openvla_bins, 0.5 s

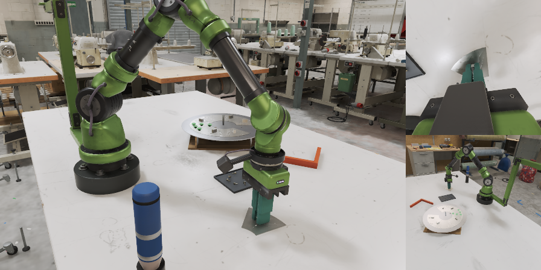R 125 173 633, -1 94 35, 41 33 -85, 7. Camera 401, 1 -94 -35

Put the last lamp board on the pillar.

128 99 128 128 133 130 0
